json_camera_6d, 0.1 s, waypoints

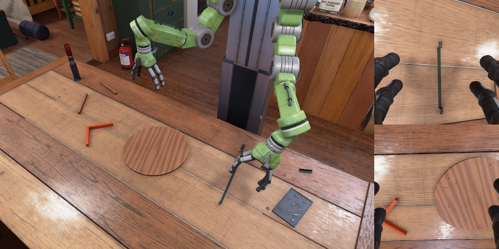R -183 -204 1248, 0 74 67, 83 38 -42, 126, tips 18 -74 147, 18 74 147, -18 74 147, -18 -74 147. L 213 181 935, -41 73 55, -83 -55 11, 94, tips 18 58 149, 18 -52 150, -18 -52 150, -18 52 150. Base. Camera 1710, 0 -74 -68
{"right": {"position": [-0.183, -0.204, 1.248], "rotation": [0.563, -0.557, 0.610, 0.826, 0.379, -0.417], "gripper": 0.126, "thumb": [0.018, -0.074, 0.147], "index": [0.018, 0.074, 0.147], "middle": [-0.018, 0.074, 0.147], "ring": [-0.018, -0.074, 0.147]}, "left": {"position": [0.213, 0.181, 0.935], "rotation": [-0.381, 0.411, -0.828, -0.827, -0.552, 0.107], "gripper": 0.094, "thumb": [0.018, 0.058, 0.149], "index": [0.018, -0.052, 0.150], "middle": [-0.018, -0.052, 0.150], "ring": [-0.018, 0.052, 0.150]}, "base": [0.000, 0.000, 0.000]}

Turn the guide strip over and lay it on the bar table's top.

{"right": {"position": [-0.184, -0.204, 1.249], "rotation": [0.563, -0.558, 0.609, 0.826, 0.379, -0.417], "gripper": 0.126, "thumb": [0.018, -0.074, 0.147], "index": [0.018, 0.074, 0.147], "middle": [-0.018, 0.074, 0.147], "ring": [-0.018, -0.074, 0.147]}, "left": {"position": [0.210, 0.197, 0.959], "rotation": [-0.323, 0.446, -0.835, -0.807, -0.591, -0.003], "gripper": 0.120, "thumb": [0.018, 0.068, 0.147], "index": [0.018, -0.068, 0.147], "middle": [-0.018, -0.068, 0.147], "ring": [-0.018, 0.068, 0.147]}, "base": [0.000, 0.000, 0.000]}
